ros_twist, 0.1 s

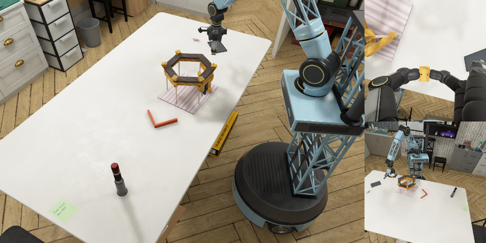R 519 -438 158, -1 -5 -100, -4 -100 5, 16, tips 0 -23 158, 30 115 166, 0 17 160, -30 110 168. Base. Camera 570 1095 1154, 6 -68 -73, -100 -10 0

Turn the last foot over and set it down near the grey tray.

twist: {linear: {x: -0.045, y: -0.061, z: -0.183}, angular: {x: 0.07, y: 0.01, z: -1.14}}
gripper: {position: 0.002}
thumb: {thumb_x: 0.000, thumb_y: 0.000, thumb_z: 0.000}
index: {index_x: 0.000, index_y: 0.000, index_z: 0.000}
middle: {middle_x: 0.000, middle_y: 0.000, middle_z: 0.000}
ring: {ring_x: 0.000, ring_y: 0.000, ring_z: 0.000}
cmd_vel: {linear: {x: 0.000, y: 0.000}, angular: {z: 0.00}}
